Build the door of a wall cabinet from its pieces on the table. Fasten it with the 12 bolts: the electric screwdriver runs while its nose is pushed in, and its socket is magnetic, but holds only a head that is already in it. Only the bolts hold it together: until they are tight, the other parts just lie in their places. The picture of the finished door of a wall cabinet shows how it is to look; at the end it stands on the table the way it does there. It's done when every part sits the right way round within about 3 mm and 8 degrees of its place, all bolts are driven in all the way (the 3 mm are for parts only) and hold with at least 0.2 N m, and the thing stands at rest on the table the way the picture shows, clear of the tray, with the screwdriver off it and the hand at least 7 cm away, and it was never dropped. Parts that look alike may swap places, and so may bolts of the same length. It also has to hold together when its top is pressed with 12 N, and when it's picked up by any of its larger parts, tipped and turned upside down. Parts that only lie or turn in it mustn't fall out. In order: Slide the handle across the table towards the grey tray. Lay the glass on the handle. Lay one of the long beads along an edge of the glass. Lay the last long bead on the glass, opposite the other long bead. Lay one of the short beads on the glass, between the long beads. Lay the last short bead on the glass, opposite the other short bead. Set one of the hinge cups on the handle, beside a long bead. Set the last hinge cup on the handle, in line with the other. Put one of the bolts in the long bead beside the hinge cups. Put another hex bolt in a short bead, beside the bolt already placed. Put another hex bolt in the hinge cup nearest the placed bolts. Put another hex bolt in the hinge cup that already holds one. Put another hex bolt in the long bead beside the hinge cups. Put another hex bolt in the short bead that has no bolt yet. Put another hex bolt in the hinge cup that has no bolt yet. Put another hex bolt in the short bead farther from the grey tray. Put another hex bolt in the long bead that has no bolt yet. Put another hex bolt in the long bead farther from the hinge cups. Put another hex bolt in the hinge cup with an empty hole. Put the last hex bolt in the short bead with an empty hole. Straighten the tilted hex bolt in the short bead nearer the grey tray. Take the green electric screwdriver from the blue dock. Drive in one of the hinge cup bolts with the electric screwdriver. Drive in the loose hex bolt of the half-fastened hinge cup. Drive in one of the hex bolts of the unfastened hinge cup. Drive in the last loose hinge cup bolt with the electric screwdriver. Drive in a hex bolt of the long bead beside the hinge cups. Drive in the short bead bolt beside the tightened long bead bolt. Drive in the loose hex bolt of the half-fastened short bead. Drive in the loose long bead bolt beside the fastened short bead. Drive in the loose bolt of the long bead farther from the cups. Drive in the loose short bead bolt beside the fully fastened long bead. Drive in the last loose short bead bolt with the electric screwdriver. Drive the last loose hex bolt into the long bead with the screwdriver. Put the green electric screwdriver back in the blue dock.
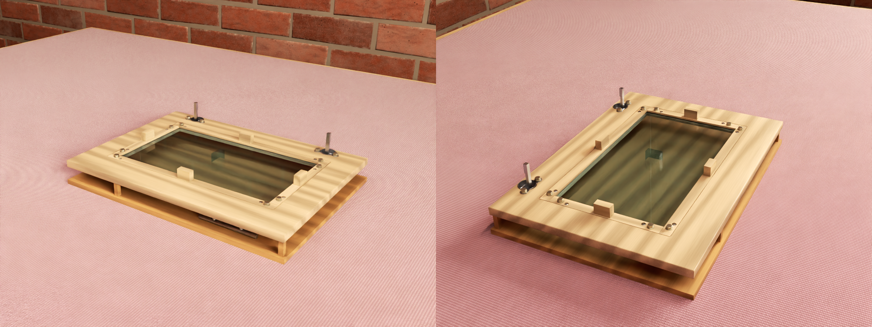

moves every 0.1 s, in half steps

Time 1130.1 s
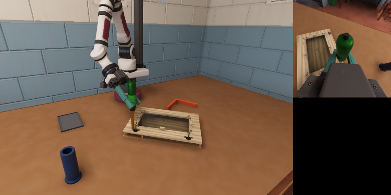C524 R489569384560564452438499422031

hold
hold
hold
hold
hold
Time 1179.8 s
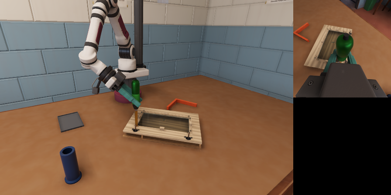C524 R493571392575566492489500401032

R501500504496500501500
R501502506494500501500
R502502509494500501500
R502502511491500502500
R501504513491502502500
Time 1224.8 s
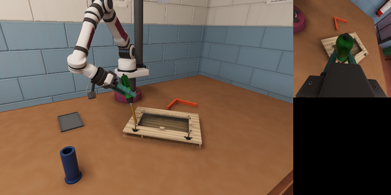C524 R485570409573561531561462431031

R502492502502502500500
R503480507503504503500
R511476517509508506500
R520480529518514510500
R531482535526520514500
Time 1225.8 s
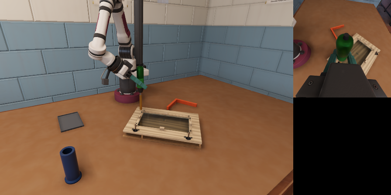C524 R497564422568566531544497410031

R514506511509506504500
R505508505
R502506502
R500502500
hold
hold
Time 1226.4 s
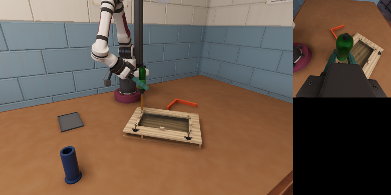C524 R498565423568566532543500410031

hold
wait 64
R493502494503500495500
R481506486514500485500
R477510483516500481500
R488510491509500488500
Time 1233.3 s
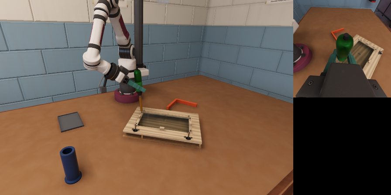C524 R495567421574556537543503410031

hold
R500502500
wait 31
R498498500
hold
R498498500
hold
R500502502
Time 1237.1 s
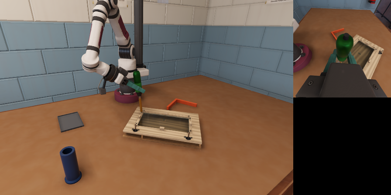C524 R495567421575555537543503410031

hold
R500502500
R498502500
R500502500
R500504500
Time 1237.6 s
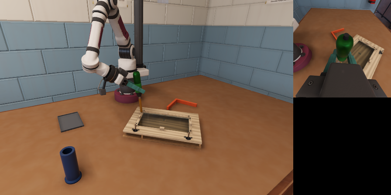C524 R495568421575555537543503410031

R500506500
R500506500
R500506500
hold
R502506500
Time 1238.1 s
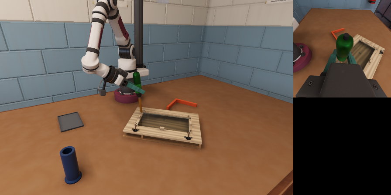C524 R494569421575555538543503410031

hold
R502504500
hold
hold
R500500502
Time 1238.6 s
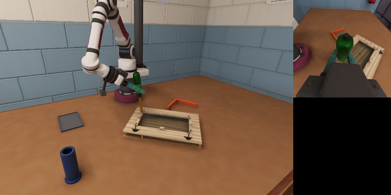C524 R495569421575555537543502410031

R500498502499500504500
R503500503499500506500
R507502506496500507500
R508502508494500509500
R509500506494500509500
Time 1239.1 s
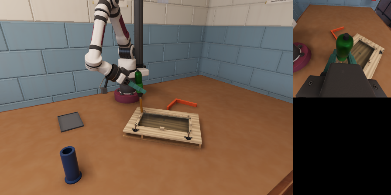C524 R496569422573559535542501409031

R507500506496498509500
R507502506496498507500
R507502506494500507500
R507502506494500507500
R505502503497500505500
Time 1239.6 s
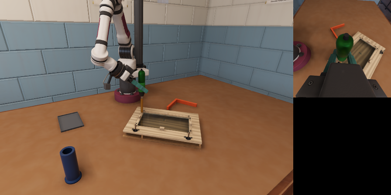C524 R498569423568566532543500410031

hold
R500500500
hold
hold
hold
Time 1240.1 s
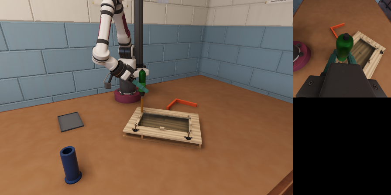C524 R498569423567566532543500410031

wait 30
R500502500
hold
R500504500
R500506500
hold
R500504500
hold
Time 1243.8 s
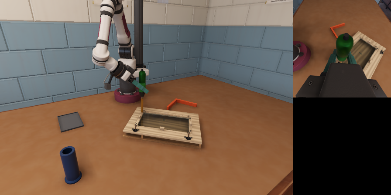C524 R498570423568566532543500410031

R500504502
hold
hold
hold
hold
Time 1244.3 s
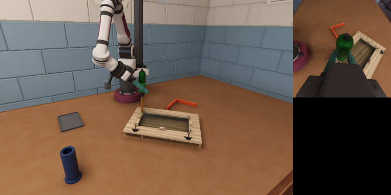C524 R498570423568566532543500410031

hold
hold
hold
hold
hold
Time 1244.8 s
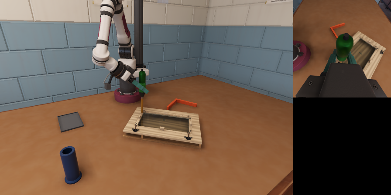C524 R498570423568566532543500410031

hold
hold
hold
hold
hold
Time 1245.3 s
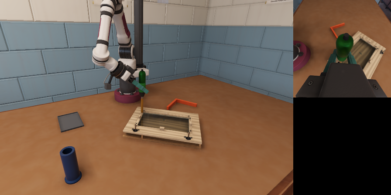C524 R498570423568566532543500410031

hold
hold
hold
hold
hold
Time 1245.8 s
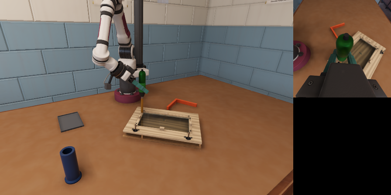C524 R498570423568566532543500410031

hold
hold
hold
hold
hold
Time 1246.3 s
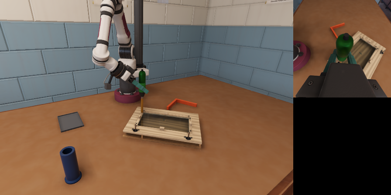C524 R498570423568566532543500410031

hold
hold
hold
hold
hold
